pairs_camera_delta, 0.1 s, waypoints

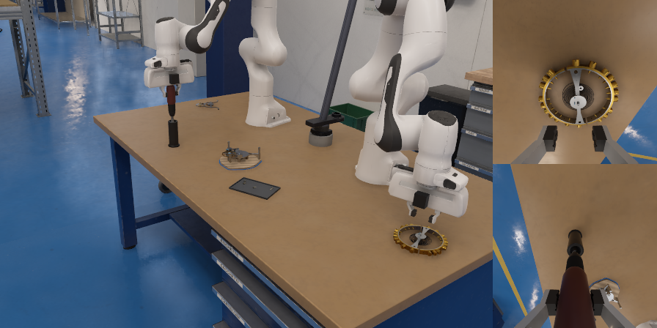R -300 -281 1842, 2 93 36, 83 -21 51, 35. L 481 140 1267, -2 92 40, 76 27 -59, 40. Camera 713, 2 -92 -40

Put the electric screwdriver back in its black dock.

R: position x=+0 y=+19 z=+8 rotation rx=+0.0 ry=-0.2 rz=-0.2 grip=-35 | L: position x=+0 y=+0 z=+0
